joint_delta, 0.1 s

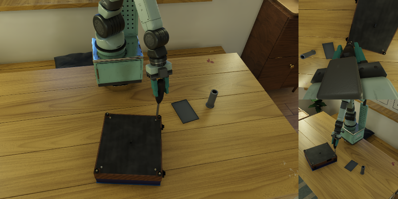R joints -33 15 -7 128 -12 17 25, 395 143 276, 35 7 -93, 21 -98 0, 38. Camera 1063 -76 973, -66 17 -73, 20 98 5

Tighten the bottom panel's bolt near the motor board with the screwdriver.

R477476426514474521589462
